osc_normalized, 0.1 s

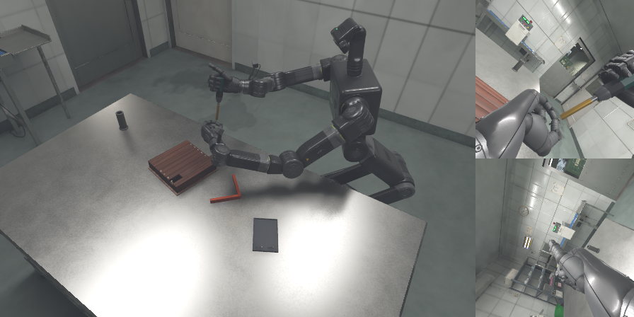R 669 139 396, 69 67 27, 71 -70 -9, 0, tips 65 95 80, 22 43 70, 5 42 70, -12 39 69, -29 46 72. L 645 140 190, -29 -95 -8, -95 30 -6, 0, tips 17 -39 106, 19 -52 108, 7 -45 64, -10 -43 57, -22 -41 52. Base. Camera 476 1313 1059, 4 -73 -68, -100 -7 1

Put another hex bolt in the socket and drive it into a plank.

[0.000, 0.000, 0.000, 0.000, 0.000, 0.000, 1.00, 0.000, 0.000, 0.000, 0.000, 0.000, 0.000, 0.000, 0.000, 0.000, 0.000, 0.000, 0.000, 0.000, 0.000, 0.000, 0.003, -0.002, 0.005, 0.000, 0.000, 0.000, 1.00, 0.000, 0.000, 0.000, 0.000, 0.000, 0.000, 0.000, 0.000, 0.000, 0.000, 0.000, 0.000, 0.000, 0.000, 0.000, 0.000, 0.000, 0.000]
